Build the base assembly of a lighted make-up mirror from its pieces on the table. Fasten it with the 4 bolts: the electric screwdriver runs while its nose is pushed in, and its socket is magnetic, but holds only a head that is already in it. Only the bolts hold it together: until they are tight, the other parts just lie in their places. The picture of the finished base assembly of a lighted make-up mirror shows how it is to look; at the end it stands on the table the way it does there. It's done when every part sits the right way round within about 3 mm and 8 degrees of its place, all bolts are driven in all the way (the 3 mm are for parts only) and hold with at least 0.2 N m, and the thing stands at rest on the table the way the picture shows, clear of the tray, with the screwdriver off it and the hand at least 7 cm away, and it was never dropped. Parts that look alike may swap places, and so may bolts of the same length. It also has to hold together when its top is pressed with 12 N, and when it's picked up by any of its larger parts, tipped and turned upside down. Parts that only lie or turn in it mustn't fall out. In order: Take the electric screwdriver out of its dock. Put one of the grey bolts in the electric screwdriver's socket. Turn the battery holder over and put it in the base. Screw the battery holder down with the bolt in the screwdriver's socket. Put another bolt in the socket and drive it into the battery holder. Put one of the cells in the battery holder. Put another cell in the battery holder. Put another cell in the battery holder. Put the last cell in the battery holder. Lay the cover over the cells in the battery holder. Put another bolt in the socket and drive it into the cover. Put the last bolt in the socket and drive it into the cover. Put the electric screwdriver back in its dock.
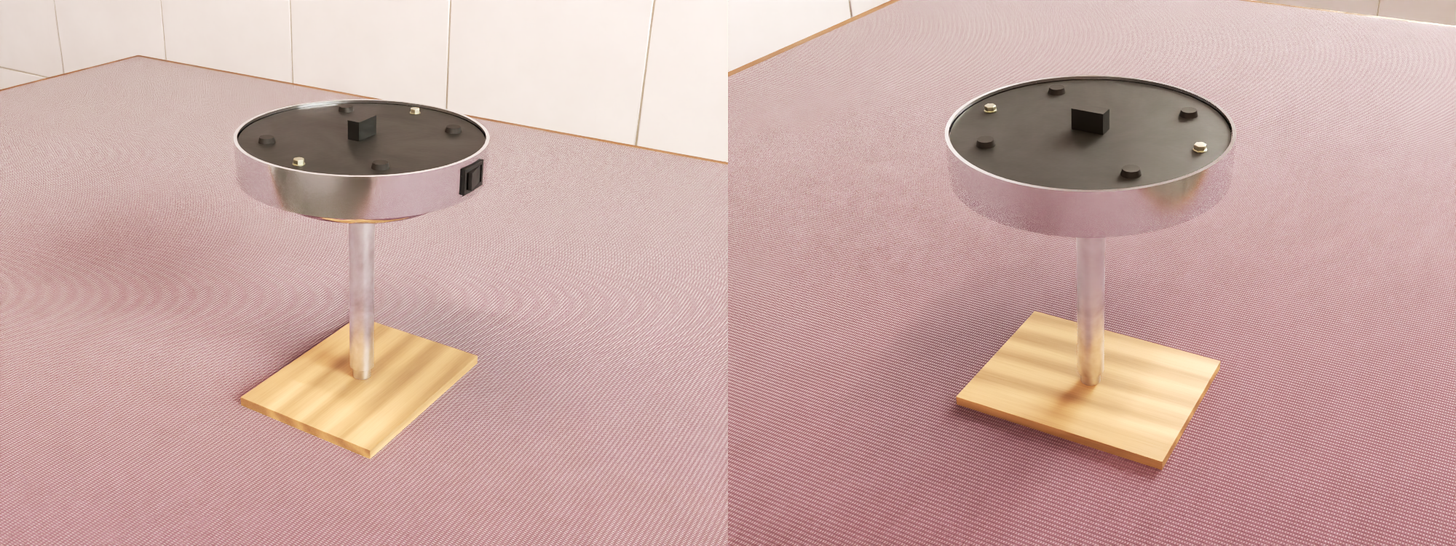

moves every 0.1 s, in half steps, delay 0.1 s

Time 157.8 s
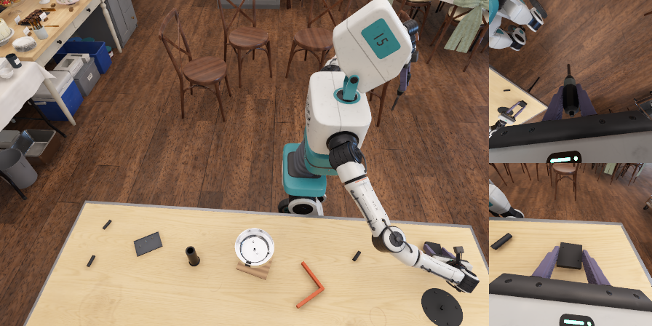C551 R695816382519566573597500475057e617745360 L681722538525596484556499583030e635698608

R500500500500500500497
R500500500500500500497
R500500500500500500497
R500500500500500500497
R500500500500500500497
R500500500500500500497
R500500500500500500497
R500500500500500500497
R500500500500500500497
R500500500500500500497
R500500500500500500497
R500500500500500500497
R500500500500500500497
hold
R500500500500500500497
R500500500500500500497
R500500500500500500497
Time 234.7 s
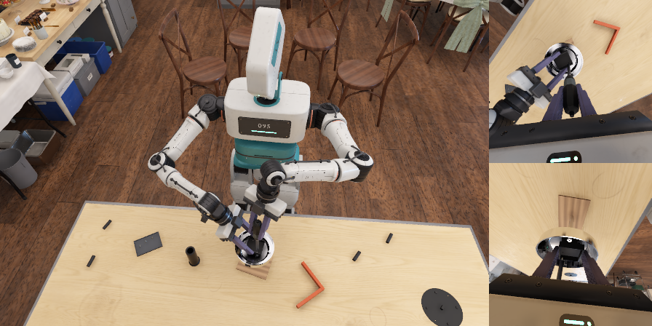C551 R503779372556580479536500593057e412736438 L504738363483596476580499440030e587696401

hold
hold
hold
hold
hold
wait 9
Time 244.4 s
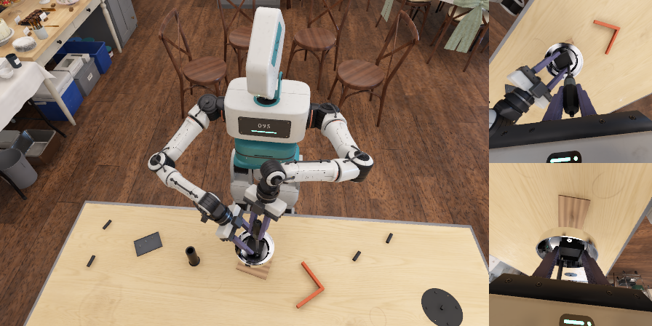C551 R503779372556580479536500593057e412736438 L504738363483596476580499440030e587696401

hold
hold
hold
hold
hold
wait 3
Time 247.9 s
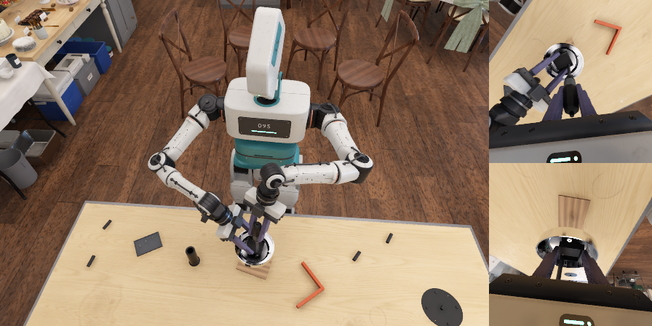C551 R503779372556580479536500593057e412736438 L504742363483596476580499440030e587698400

L501504502
L501502502
hold
L502500499
hold
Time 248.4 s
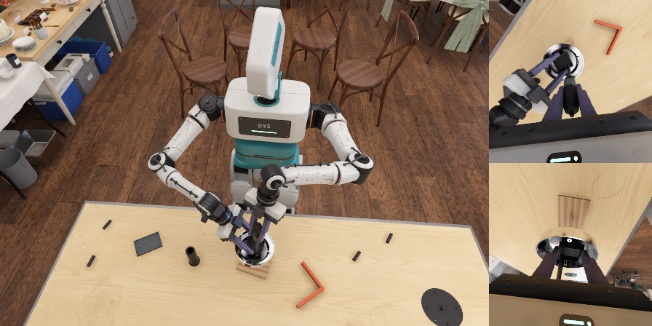C551 R503779372556580479536500593057e412736438 L504743363483596476580499440030e587698400

hold
hold
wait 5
L501498502
hold
hold
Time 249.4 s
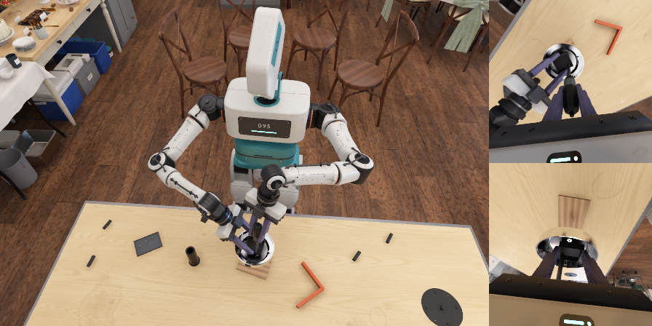C551 R503779372556580479536500593057e412736438 L505743363483595476580499440030e588698400

L500500500
L500502500
L500504500
L501504497
L500504500
L500506500
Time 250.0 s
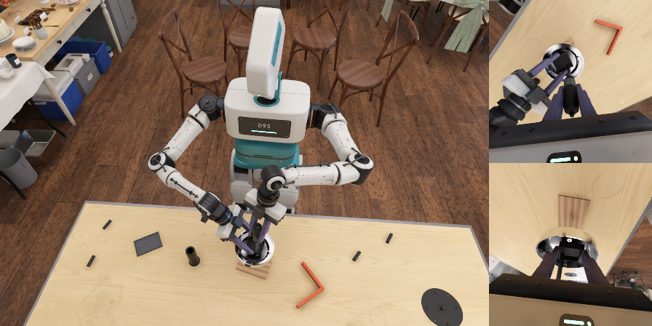C551 R503779372556580479536500593057e412736438 L504743363483596476580499440030e587699400

L500508500
L500510500
L500510500
L498510501
hold
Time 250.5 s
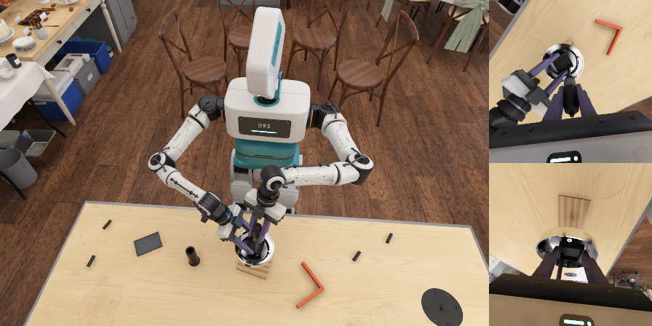C551 R503779372556580479536500593057e412736438 L504744363483595475580499440030e587699400

L500510500502500499500
L500510500
L500512500
L500512500
L502512499
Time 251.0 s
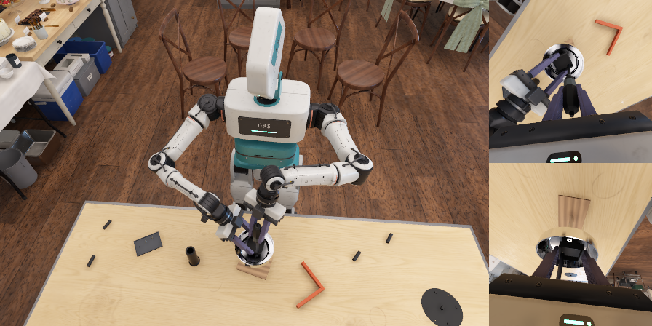C551 R503779372556580479536500593057e412736438 L504744363483596476580498440030e587699400

hold
L501512502
L500514500
hold
hold
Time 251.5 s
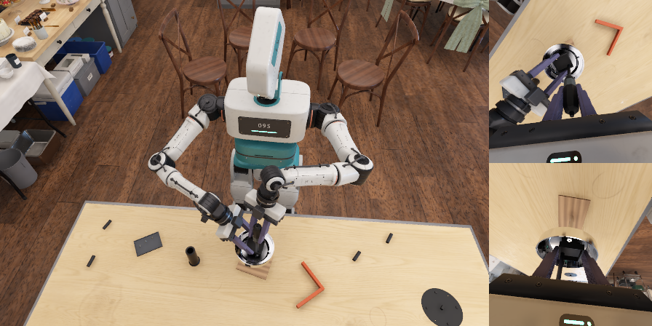C551 R503779372556580479536500593057e412736438 L504745363483596476580499440030e587699400

R500504500
L500514500
hold
L500514500
hold
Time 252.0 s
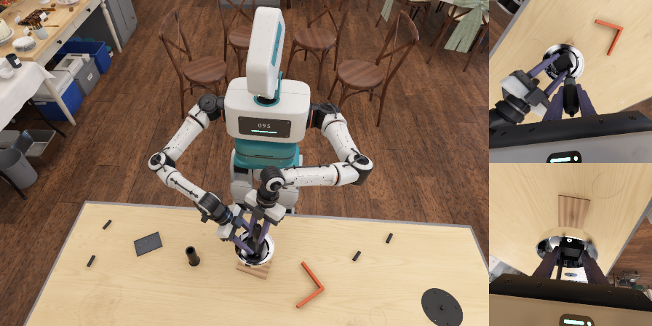C551 R503779372556580479536500593057e412736438 L504745363483596476580499440030e587700400

hold
L500514500
hold
hold
hold
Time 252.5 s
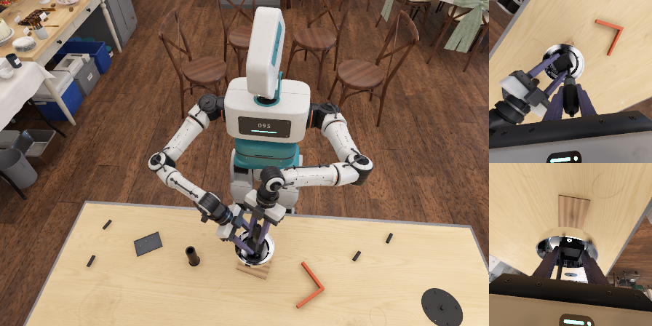C551 R503779372556580479536500593057e412736438 L504745363483596476580499440030e587700400

L501514502
hold
L501512502
hold
hold
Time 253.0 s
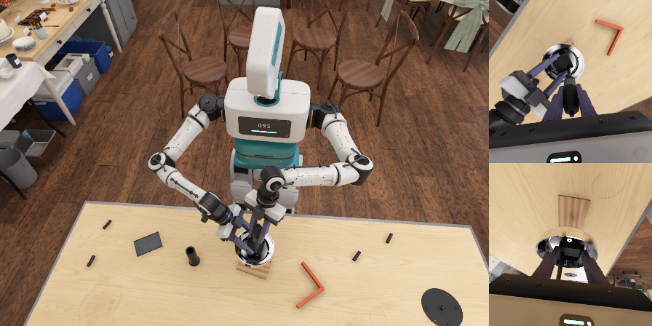C551 R503779372556580479536500593057e412736438 L504745363483595475580498441030e588700400

L500514500
L502514499
hold
hold
R500504500500500500497
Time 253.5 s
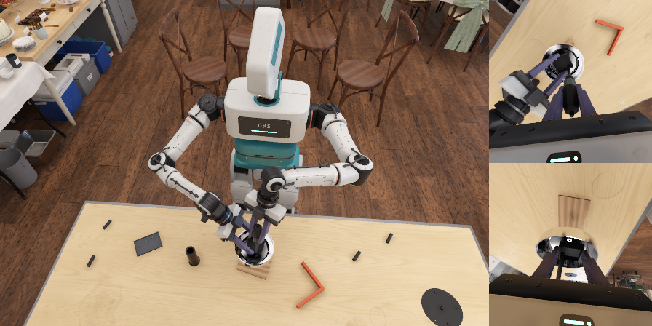C551 R503779372556580479536500593057e412736438 L504745363483595476580499440030e588700400

R500504500500500500497
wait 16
L500508500
L500500500
R500504500500500500497 L500496500
R500502500500500500497 L500496500
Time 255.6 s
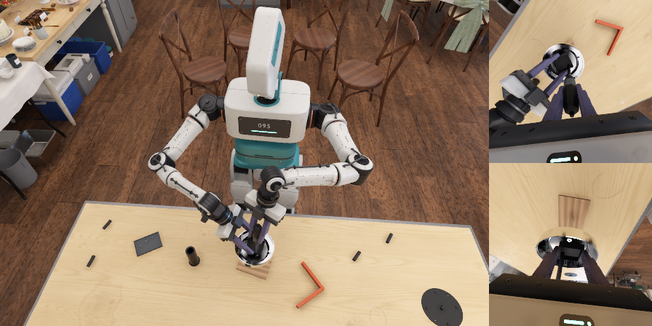C551 R503779372556580479536500593057e412736438 L504745363483596476580499440030e587700400

L502494499
L502490499
R500502500501500502497 L503488501
L502484503
L499478503
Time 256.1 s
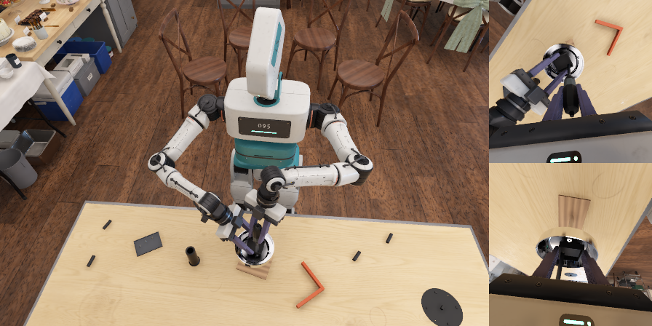C551 R503779372556580479536500593057e412736438 L505743363483596476580499440030e587699400

R500502500500500500500 L498470501e498478504
L501468502
L501472502
L498482501
hold
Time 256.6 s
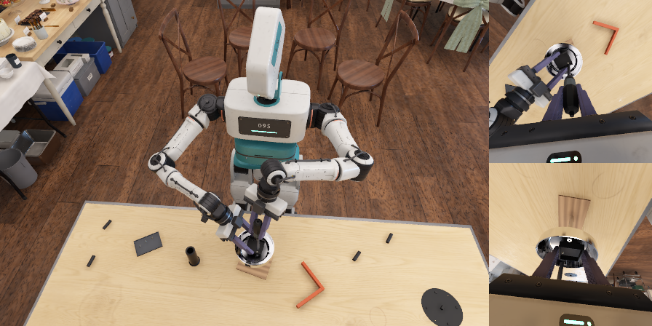C551 R503779372555580479536500593057e412736438 L505736363484596476580499440030e586695401

L500498500
R500504500500500500497
R500504500500500500497
hold
hold
R500504500500500500514
R500504500500500500509
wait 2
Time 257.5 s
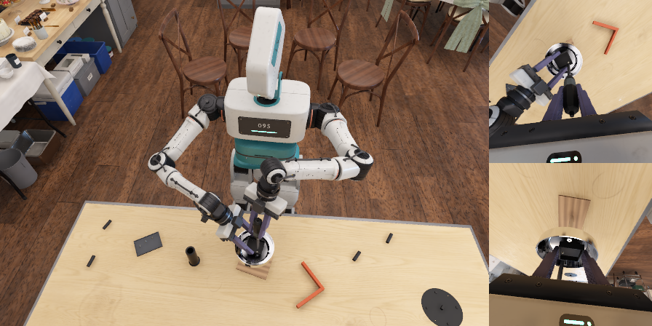C551 R503779372555580479536500593061e412736438 L505735363484596476580499440030e586694401

R497492499
R491480501
R486470504
R484468505
R482464504
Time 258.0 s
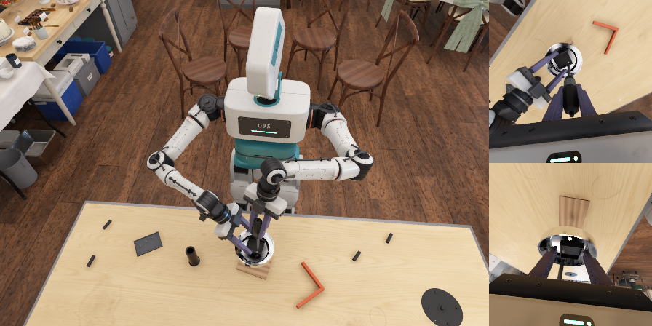C551 R502776373556580479536500593066e411734438 L505736363484596476580499440030e586694401

R478458507
R479458508
R485466507
R493478504
hold
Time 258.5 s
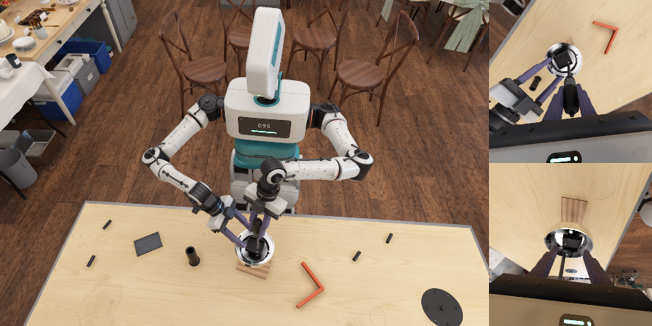C551 R497766374556580478536500593066e407730440 L505735363484596476580499440030e586694401

hold
hold
hold
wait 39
R491502501504506500503
R474508504516520499500e487492510
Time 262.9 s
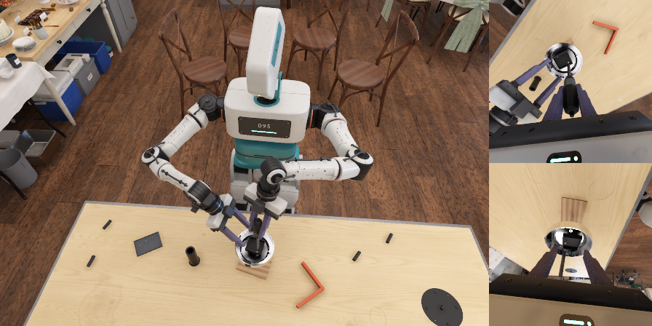C551 R496765374556580479536500593066e407730440 L505736363484596476580499440030e586694401

R457516506528536496493
R437524509537552496500
R425530511545564496486
R422532515545568496500
R421532516543568497490
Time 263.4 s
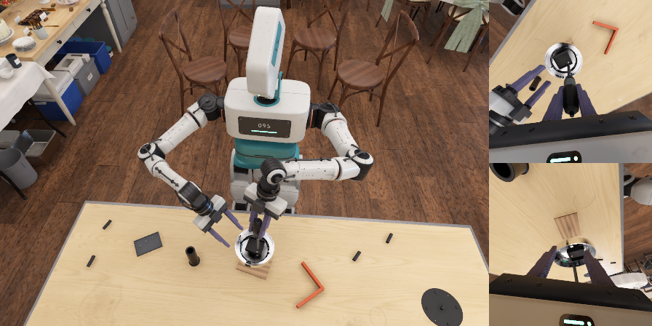C551 R483770376550584481568475569061e402729445 L505736363484596476580499440030e586694401

R420530515543568497500e474490530
R419528513541570498496
R419530513539572499500
R417532514539572499496
R417530514538572500500
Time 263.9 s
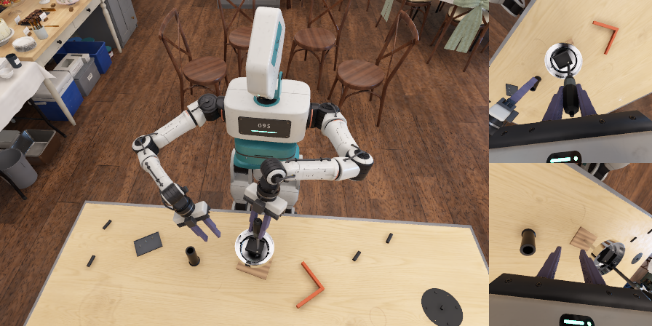C551 R462778380542590485591458500047e395727454 L505736363484596476580499440030e586694401

R419530513533574500495
R418528511532576502500
R416526512532576502496e487488520
R418528511530576503500
R418530511528576504496
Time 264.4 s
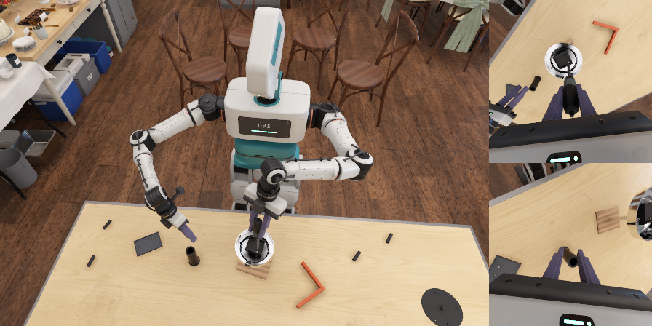C551 R439786383532594489564470429034e390726461 L505736363484596476580499440030e586694401

R415530515525576503500
R416530517524578504495
R421532516522578505500
R422534515520578506496
R423536513519578507500
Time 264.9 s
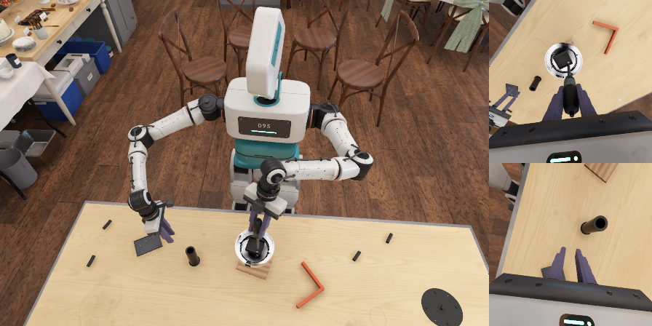C551 R416794386522597492498492400025e388725466 L505735363484596476580499440030e586694401

R422534511517580508496e499498503
R421532509515580509500
R419530510512580509496
R423532513511580510500
R426530510509576511497
